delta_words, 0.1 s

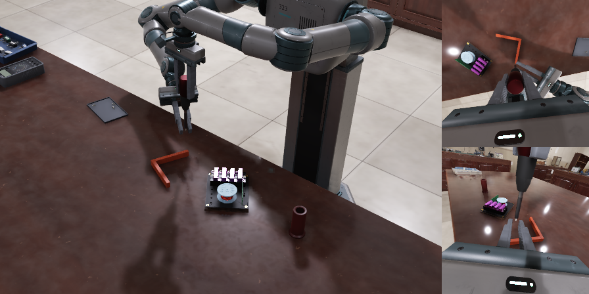R -92 1113 1598, 21 36 -91, -98 0 -22, 18. L -88 963 1585, 0 100 1, -72 0 69, 37. Base. Camera 1217, 1 60 80, 100 -2 0

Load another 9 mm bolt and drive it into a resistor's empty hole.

R left 1 away 3 tipaway 0 L right 1 up 2 near 2 close 10 B500500500
